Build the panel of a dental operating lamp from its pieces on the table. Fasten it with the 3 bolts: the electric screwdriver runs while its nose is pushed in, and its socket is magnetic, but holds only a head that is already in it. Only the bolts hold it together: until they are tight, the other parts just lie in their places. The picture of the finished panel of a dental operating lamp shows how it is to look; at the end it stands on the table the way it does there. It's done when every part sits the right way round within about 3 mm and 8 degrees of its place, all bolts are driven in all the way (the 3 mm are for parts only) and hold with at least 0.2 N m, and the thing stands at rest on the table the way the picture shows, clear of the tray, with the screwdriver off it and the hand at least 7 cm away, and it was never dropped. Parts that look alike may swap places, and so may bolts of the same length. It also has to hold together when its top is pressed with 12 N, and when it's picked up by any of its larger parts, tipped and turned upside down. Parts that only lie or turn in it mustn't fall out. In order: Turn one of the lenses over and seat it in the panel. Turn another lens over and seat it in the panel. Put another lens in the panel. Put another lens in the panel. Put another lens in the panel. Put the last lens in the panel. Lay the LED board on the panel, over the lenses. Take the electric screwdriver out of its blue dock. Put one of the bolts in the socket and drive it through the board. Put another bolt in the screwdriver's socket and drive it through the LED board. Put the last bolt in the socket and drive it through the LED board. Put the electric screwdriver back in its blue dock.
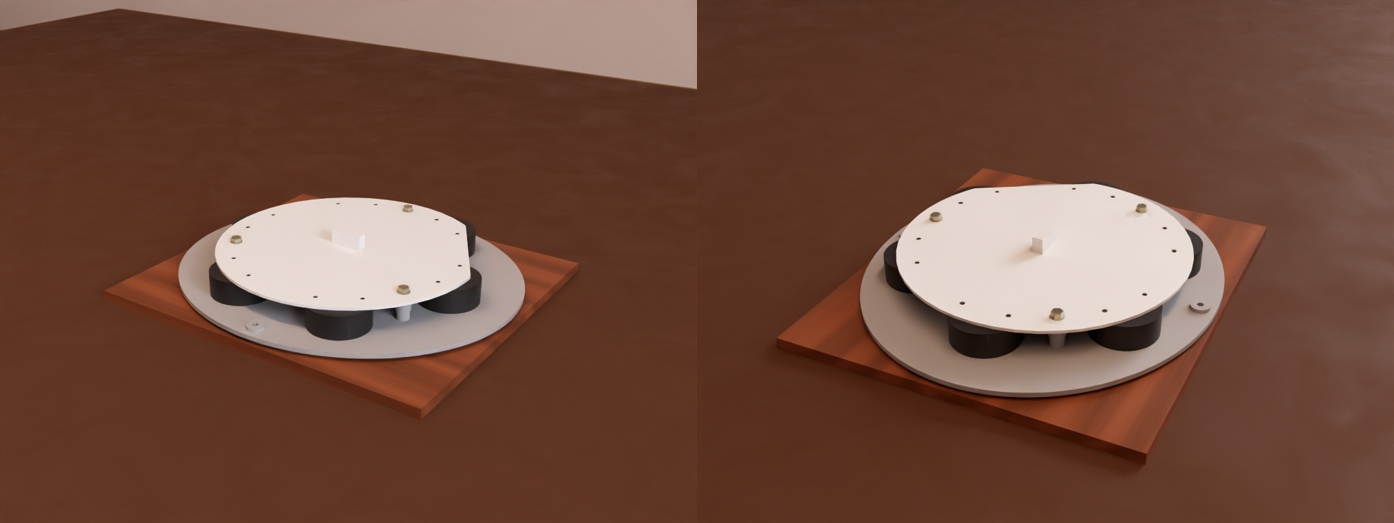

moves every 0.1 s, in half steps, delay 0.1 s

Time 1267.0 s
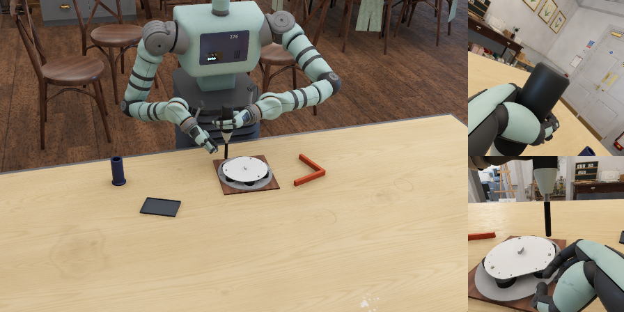C532 R490749658574566508510500401001t514529591i515550592m506537562e405742729 L489709635402516507506498600000t518459601i518451604m504465600e590704702

Lm500497502
Lm500498501
Lm500502499
Lm500504498
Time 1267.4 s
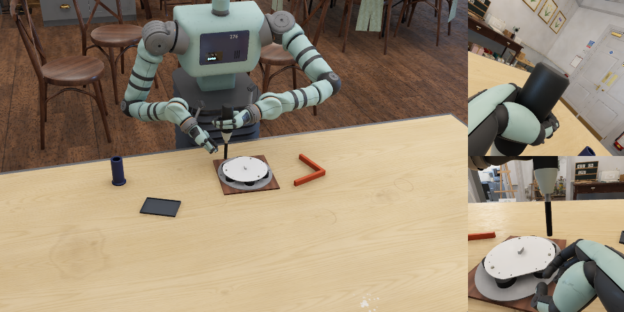C532 R490749658574566508510500401001t514529591i515550592m506537562e405742729 L489709635402516507506498600000t518459601i518451604m505462602e590704702

hold
Lm499500500
Lm500499501
hold
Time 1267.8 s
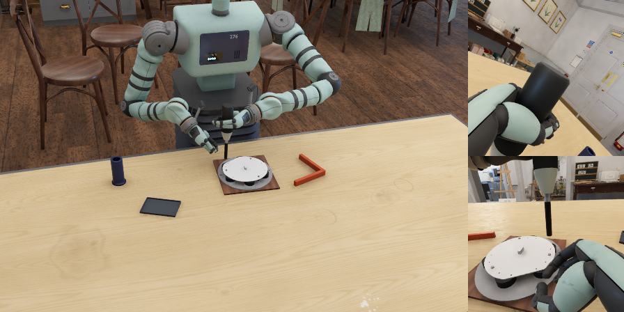C532 R490749658574566508510500401001t514529591i515550592m506537562e405742729 L489709635402516507506498600000t518459601i518451604m505464601e590704702

Lm500503499
hold
Lm499502499
Lm499500500
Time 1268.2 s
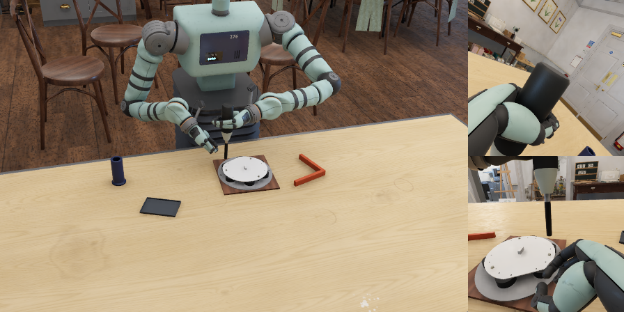C532 R490749658574566508510500401001t514529591i515550592m506537562e405742729 L489709635402516507506498600000t518459601i518451604m505463602e590704702

hold
Lm500503498
Lm500504497
Lm499503498
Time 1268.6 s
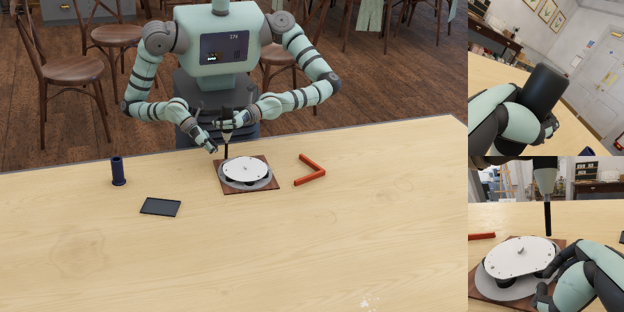C532 R490749658574566508510500401001t514529591i515550592m506537562e405742729 L489709635402516507506498600000t518459601i518451604m505463602e590704702

Lm499499501
Lm500499501
Lm500504498
hold
